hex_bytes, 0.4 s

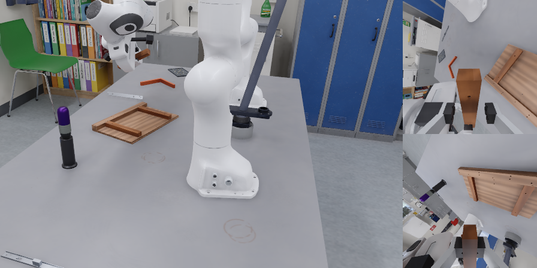R -300 411 1471, 9 67 -74, 59 56 58, 16. L -238 363 1426, 36 67 65, 8 67 -74, 42. Camera 632, 2 44 90, 100 -5 0

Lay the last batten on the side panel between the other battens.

8008017FF800800800FED7FA8078558047F97F87B2
